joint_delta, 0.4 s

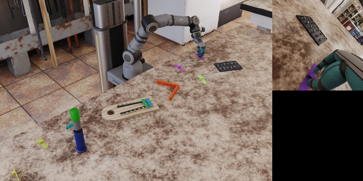R joints -15 23 58 92 -57 82 104, 359 330 19, -1 0 -100, 93 -36 -1, 9, tips 12 23 104, 13 54 105, 5 37 62. Torso joints 261. Base. Camera 1416 -1090 967, -63 52 -58, 65 76 -3

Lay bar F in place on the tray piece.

R500501498507499494506498t500503500i500498500m500500500
